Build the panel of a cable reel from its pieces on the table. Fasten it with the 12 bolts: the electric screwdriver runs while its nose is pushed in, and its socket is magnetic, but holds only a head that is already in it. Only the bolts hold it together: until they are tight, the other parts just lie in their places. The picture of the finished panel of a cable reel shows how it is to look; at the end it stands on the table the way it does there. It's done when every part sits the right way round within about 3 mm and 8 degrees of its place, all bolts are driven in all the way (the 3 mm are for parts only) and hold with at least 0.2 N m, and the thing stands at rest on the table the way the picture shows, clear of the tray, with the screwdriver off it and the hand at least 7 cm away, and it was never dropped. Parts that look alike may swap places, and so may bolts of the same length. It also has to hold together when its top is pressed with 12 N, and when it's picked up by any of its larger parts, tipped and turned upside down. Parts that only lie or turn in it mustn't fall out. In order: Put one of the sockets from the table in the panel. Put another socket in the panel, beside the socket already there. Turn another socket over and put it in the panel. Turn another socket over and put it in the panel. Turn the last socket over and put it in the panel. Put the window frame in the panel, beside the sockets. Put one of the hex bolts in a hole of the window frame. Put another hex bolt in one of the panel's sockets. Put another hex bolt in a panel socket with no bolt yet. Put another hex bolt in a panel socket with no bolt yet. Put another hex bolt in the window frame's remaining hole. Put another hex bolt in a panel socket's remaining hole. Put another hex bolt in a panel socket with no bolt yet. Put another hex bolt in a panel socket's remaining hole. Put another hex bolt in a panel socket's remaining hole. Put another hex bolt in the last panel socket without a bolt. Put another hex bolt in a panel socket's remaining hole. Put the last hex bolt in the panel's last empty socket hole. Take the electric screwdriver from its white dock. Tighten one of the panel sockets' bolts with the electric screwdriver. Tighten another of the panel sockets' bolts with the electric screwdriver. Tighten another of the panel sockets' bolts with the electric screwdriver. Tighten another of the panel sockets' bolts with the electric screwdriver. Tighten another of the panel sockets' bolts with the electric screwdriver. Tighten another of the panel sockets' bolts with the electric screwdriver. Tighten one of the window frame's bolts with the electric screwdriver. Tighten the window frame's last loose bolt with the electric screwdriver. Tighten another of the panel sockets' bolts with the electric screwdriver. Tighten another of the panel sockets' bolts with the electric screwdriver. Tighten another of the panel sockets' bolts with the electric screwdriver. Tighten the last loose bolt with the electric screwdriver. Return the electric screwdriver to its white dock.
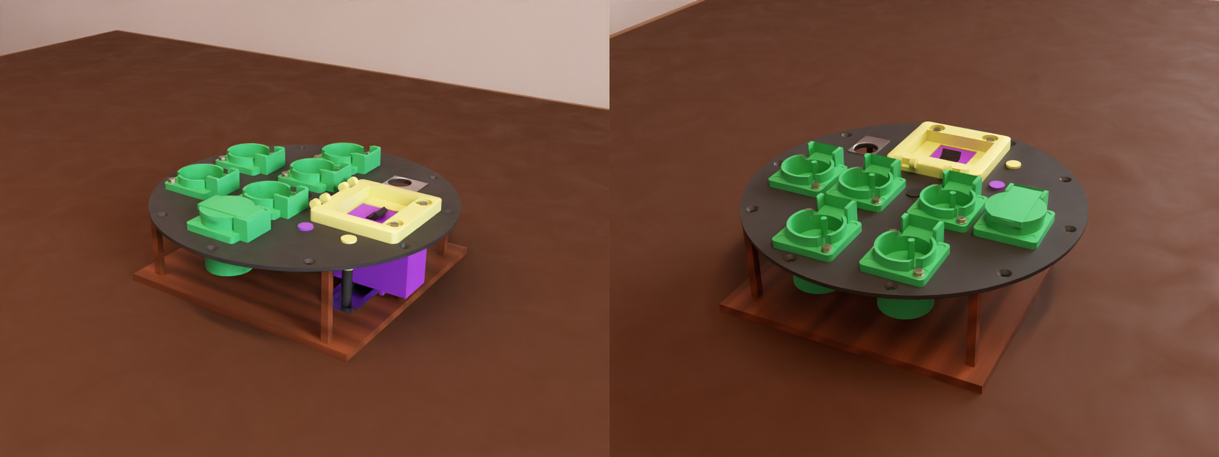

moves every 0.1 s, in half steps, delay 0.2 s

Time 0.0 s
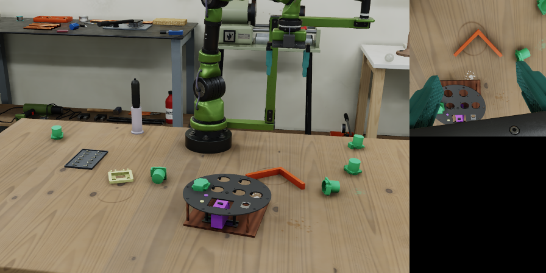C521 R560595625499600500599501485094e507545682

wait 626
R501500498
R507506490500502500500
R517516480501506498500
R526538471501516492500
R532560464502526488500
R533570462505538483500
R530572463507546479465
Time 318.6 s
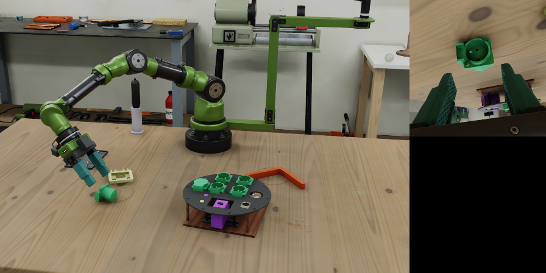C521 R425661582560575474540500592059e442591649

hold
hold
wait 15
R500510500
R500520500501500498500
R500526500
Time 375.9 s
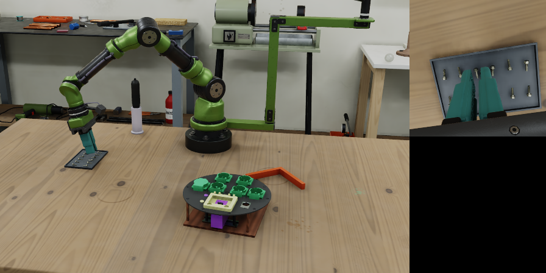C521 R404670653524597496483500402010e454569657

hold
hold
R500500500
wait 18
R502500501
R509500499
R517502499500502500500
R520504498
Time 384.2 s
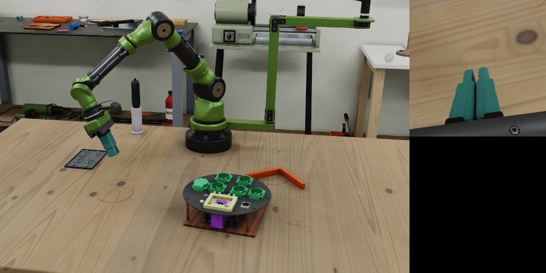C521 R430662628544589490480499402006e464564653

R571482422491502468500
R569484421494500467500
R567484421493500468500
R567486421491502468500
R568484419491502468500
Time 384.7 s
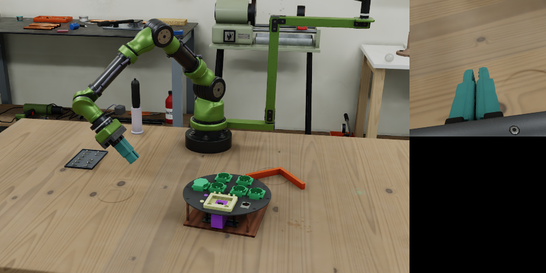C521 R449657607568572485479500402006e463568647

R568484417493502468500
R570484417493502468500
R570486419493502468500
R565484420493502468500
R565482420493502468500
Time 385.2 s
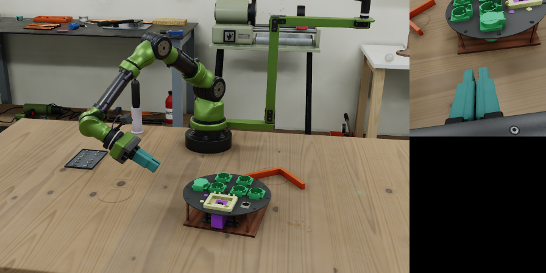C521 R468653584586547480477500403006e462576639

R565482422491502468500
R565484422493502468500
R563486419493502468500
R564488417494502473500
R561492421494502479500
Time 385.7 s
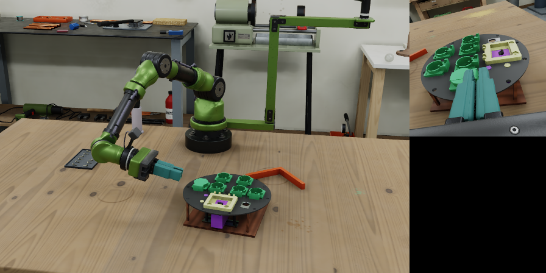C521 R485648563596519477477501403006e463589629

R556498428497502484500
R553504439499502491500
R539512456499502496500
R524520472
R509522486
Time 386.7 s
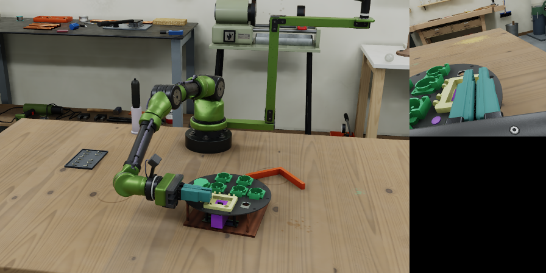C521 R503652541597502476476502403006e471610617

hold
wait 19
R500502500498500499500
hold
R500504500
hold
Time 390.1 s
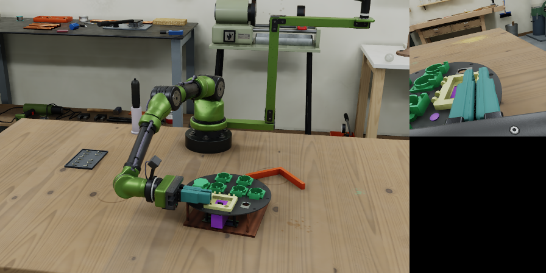C521 R503653541597502476476501403006e470611617

hold
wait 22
R500502500
R500504500
R500504500
R500504500
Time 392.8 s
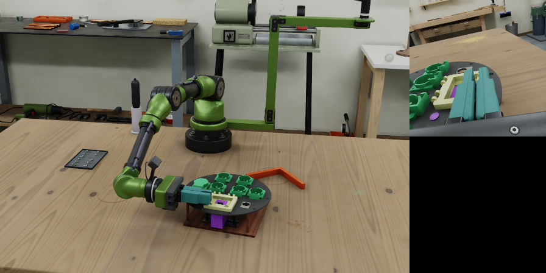C521 R503653541597502476476501403006e470611617

hold
R500500500500498500504
hold
hold
hold
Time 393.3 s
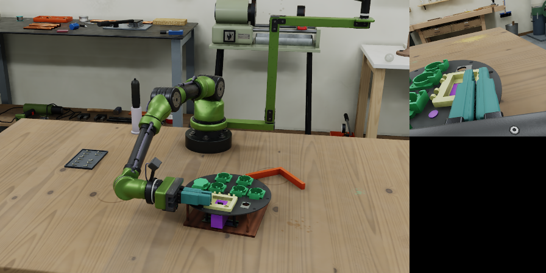C521 R503654541597502476476501403006e470612617

hold
hold
hold
hold
hold
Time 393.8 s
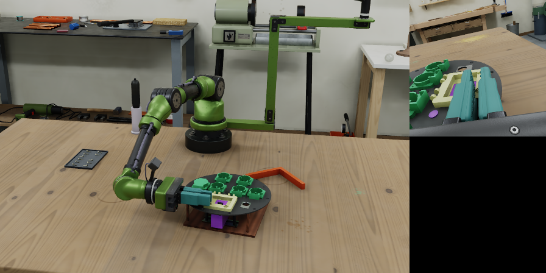C521 R503654541597502477477501403010e470612617

hold
hold
hold
hold
hold
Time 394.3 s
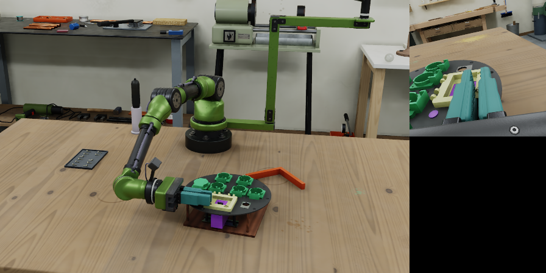C521 R503654541597502477477501403010e470612617

hold
hold
hold
hold
hold
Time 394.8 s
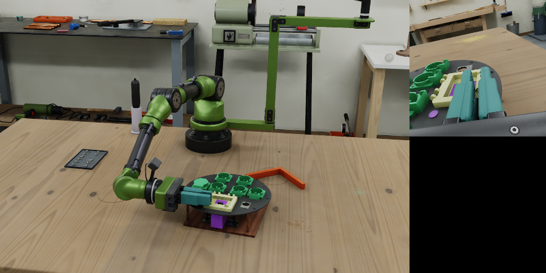C521 R503654541597502477477501403010e470612617

hold
hold
hold
hold
hold
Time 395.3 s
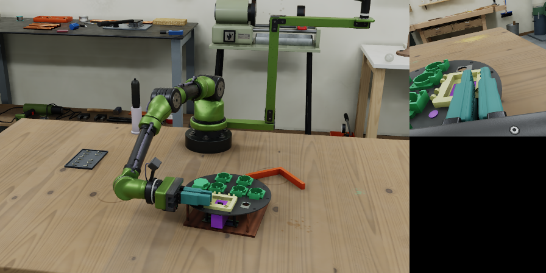C521 R503654541597502477477501403010e470612617

hold
hold
hold
hold
hold
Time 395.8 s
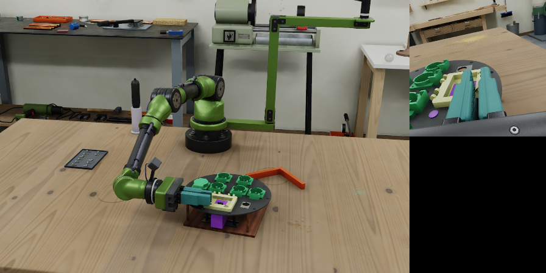C521 R503654541597502477477501403010e470612617

hold
hold
hold
hold
hold
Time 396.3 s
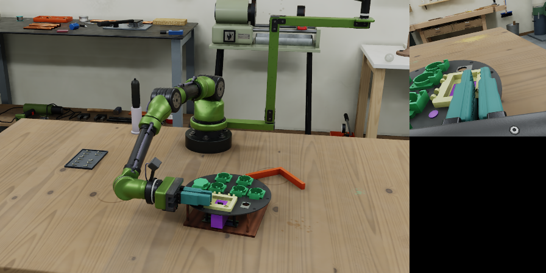C521 R503654541597502477477501403010e470612617

hold
hold
hold
hold
hold
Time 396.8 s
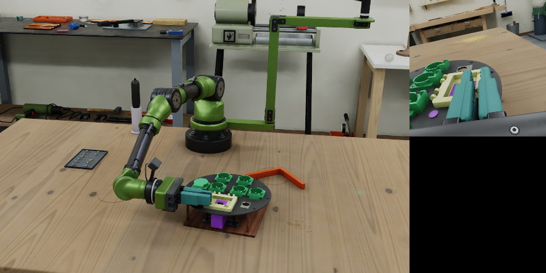C521 R503654541597502477477501403010e470612617

hold
hold
hold
hold
hold
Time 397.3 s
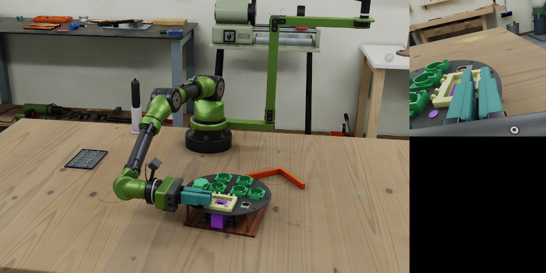C521 R503654541597502477477501403010e470612617

hold
hold
hold
hold
hold
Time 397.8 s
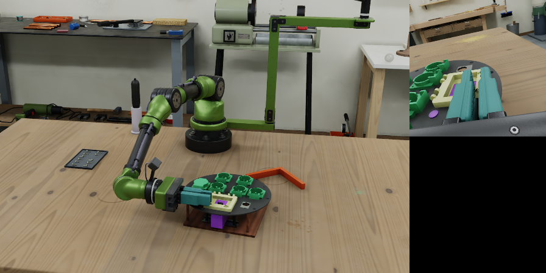C521 R503654541597502477477501403010e470612617

hold
hold
hold
hold
hold
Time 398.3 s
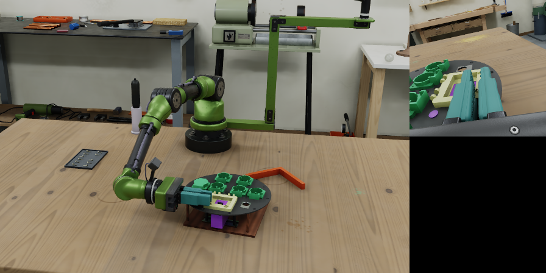C521 R503654541597502477477501403010e470612617

hold
hold
hold
hold
hold
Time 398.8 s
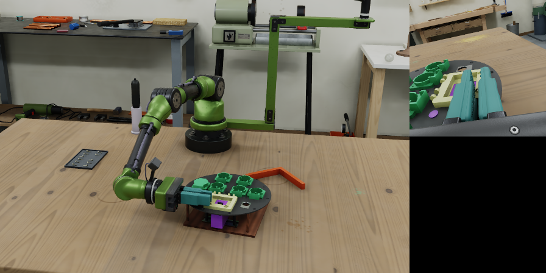C521 R503654541597502477477501403010e470612617

hold
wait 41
R497494501
R496476505
R485464514501500503500
R463470537503500505500
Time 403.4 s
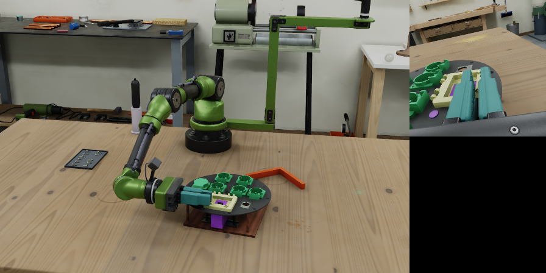C521 R503654541597502477477501403010e470612617

R441486559501500509500
R431498573504500514500
R427508580506500521500
R428516582508500528500
R428518582509500530500
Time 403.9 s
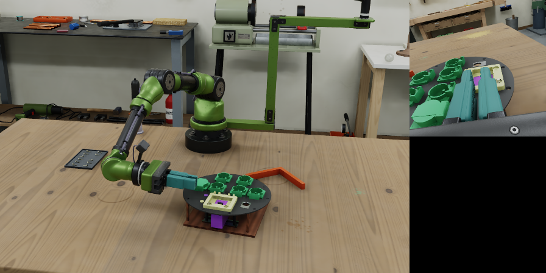C521 R492648553597509476476501403010e465598624

R428518580509500530500
R429518578509498532500
R429516578509498532500
R427514578509500532500
R427514578511500533500
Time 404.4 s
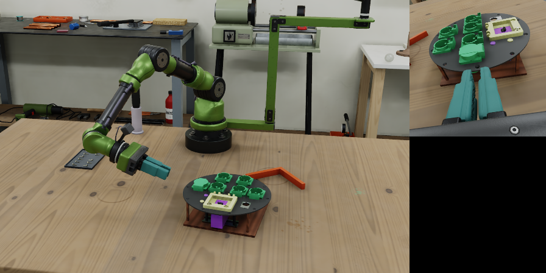C521 R472652574590536477474502403010e460583634

R427516578511500533500
R425516577509500532500
R425516577509500532500
R427516578509500532500
R427516578509500532500e507480517
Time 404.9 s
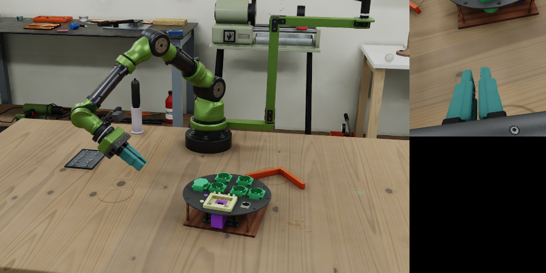C521 R453656595575563480473502404010e461574643

R425516577509502532500
R425516577509502532500
R425514577511502533500
R427514578509500530500
R427516580509500530500
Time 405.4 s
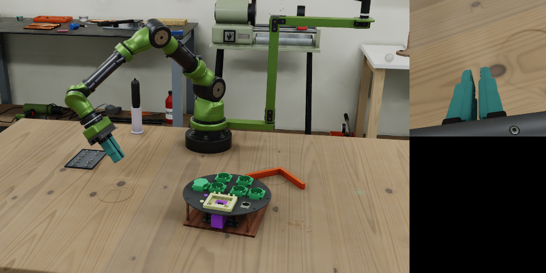C521 R432660617553584485471501404010e462568649

R427520580507502530500
R430520574507502525500
R437522568505500518500
R446526556503500511500
R460528542502500507500
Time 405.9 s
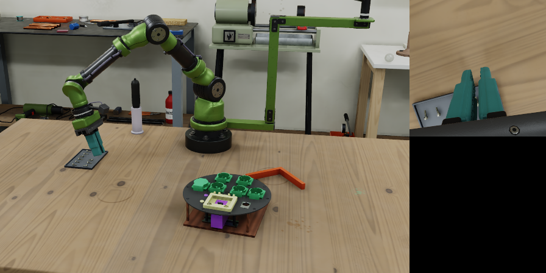C521 R413665638529595491470500405010e460567653

R475526526
R488520513
R497510503
hold
R500500500
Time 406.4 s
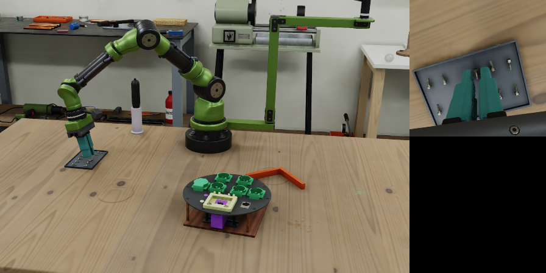C521 R403671648523597493470500404010e454571655

hold
R500500500
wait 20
R509500499
R516502497
R518502495500502500500
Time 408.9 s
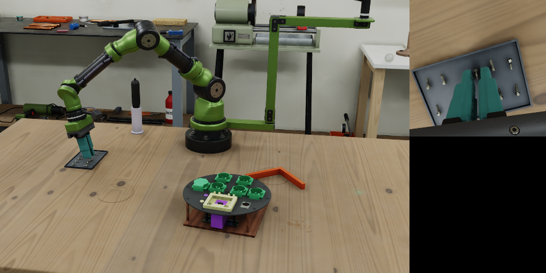C521 R403672648523597493470500404010e454571655

R520504496
R516506497
R509508497
R505508497
R503508499
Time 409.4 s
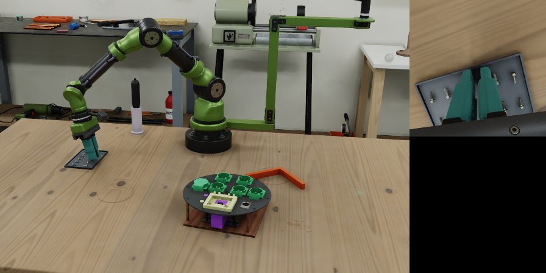C521 R408673647523597492470500405010e456569654

R500506500
hold
hold
R500500500500500500497
hold
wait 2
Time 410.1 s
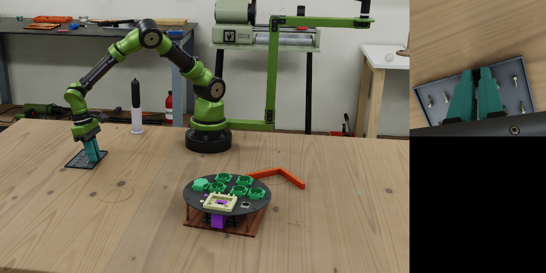C521 R408674647523597492470500405010e456570654

hold
hold
R500500500500500500497
hold
hold
hold
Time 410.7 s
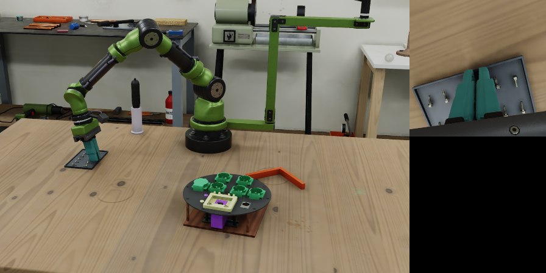C521 R408674647523597492470500405006e456570654

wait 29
R501492498
R504476495
R518462483501500498500
R539460464498500493500
R553464445496500486500
R563470434492500479500
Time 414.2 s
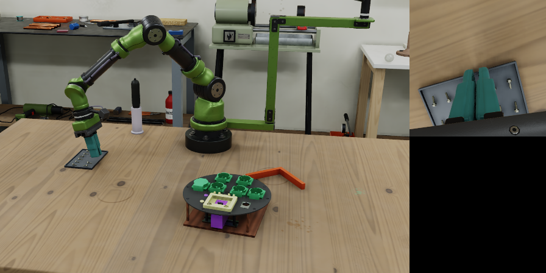C521 R411668644524597492470500405006e458567654

R567474429490500472500
R565478428489500467500
R567480429488500465500
R567482429487500462500
R568482431487500462500
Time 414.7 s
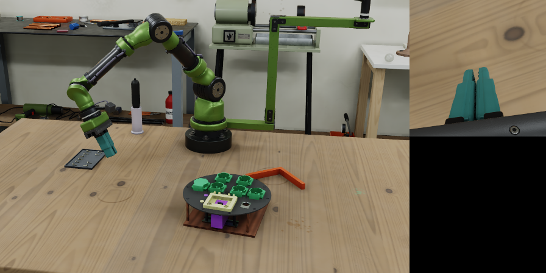C521 R428661626546588485469500405006e463565652

R571482434486500464500
R576482440486500464500
R578480447488500465500
R580480452488500465500
R583482455486500464500
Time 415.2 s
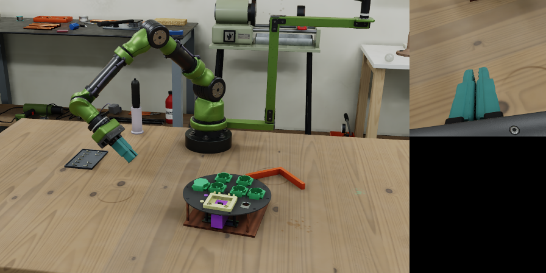C521 R448656608572565476469499405006e460569649

R586484460487500462500
R589486465489500463500
R592486468488500465500
R593484473488500465500
R593484477488500465500
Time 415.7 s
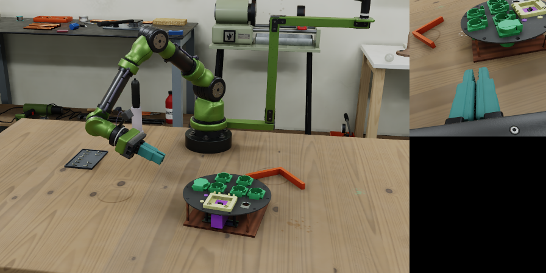C521 R471652597589534470469499405006e459572646

R593484479488500465500
R591486478489502469500
R588490480491502474500
R581498482493500481500
R569506486497500491500
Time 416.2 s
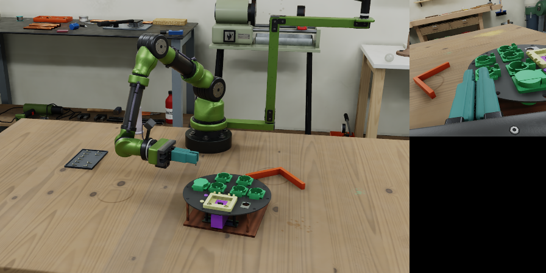C521 R496647590595502468468498405006e460577641

R549512490499500496500
R527516494e512514481
R513518498
R504516499
R500510500
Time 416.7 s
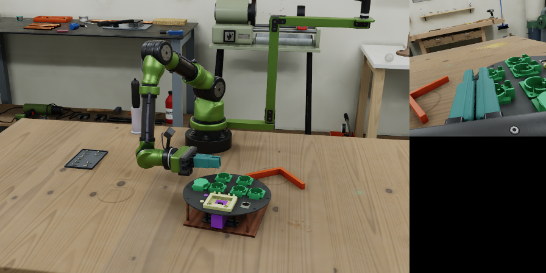C521 R510650588595494468468499405006e463581634

hold
hold
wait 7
R500502500
hold
R500500500
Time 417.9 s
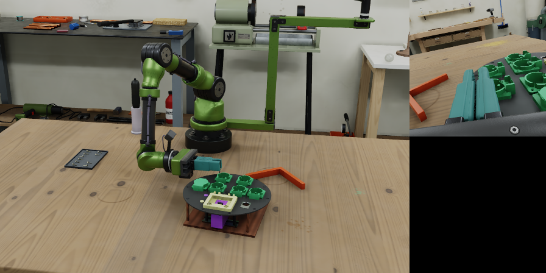C521 R511652588595494468468499405006e463582633

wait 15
R500502500498500499500
hold
hold
R498502499
hold
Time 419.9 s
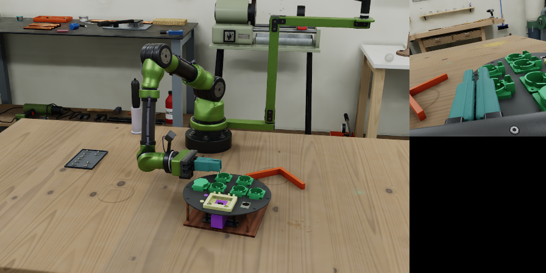C521 R511652588594494468468498405006e463583633

R501502498
R501502498
hold
hold
R497500501
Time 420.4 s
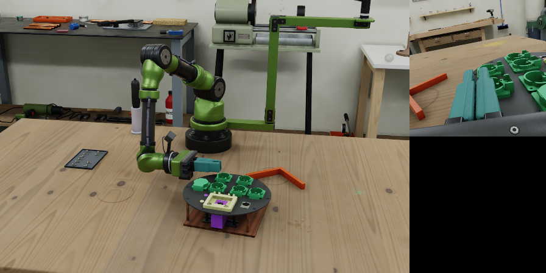C521 R511652587594493468468498405006e463583633

R500500500
R501502498
R502502501
hold
R500500500
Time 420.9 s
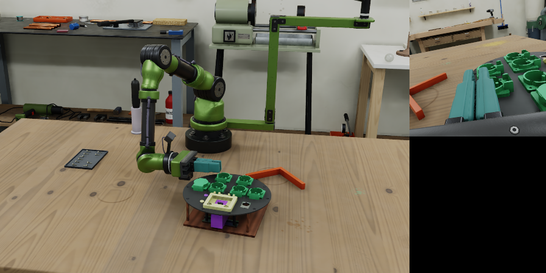C521 R510653587594493468468498405006e462584633

hold
R498500499
hold
hold
hold
hold
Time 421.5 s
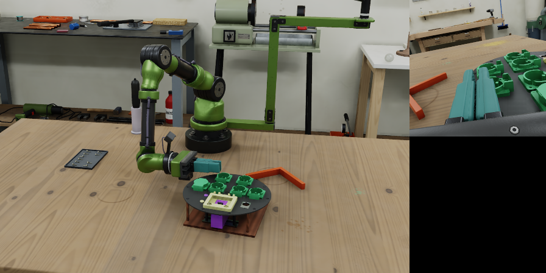C521 R510653587595494468468498405006e462584633

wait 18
R501502498
hold
R500504500
hold
hold
R500500500500500500504
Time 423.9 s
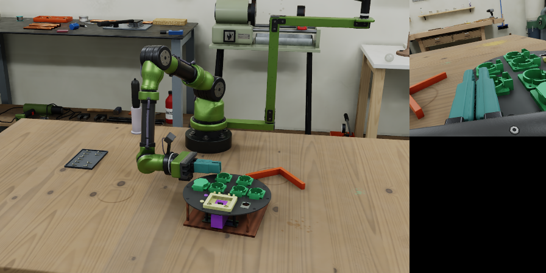C521 R510653587595493468468498405006e462584632

hold
hold
hold
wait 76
R497496501
R493484502
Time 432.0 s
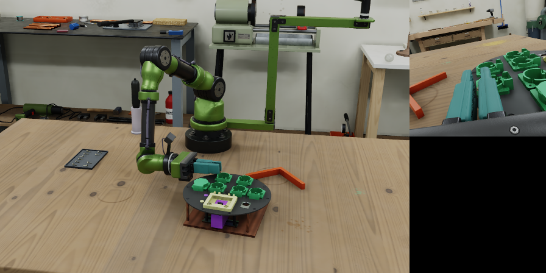C521 R510653587595493468468498405010e462584632

R484472505502500501500
R456474513503500505500
R429482519503500509500
R411496522505500516500
R404508524507500525500
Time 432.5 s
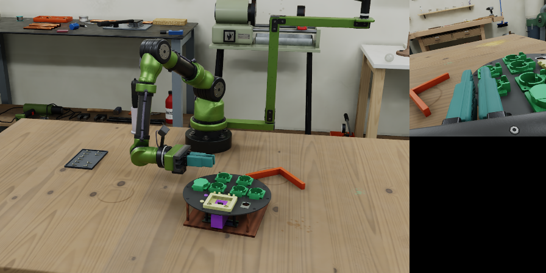C521 R503649589595497468468499405010e462580636

R403510528511500533500
R402512530513500538500
R403514528513500540500
R405516529513498540500
R409516530513498540500
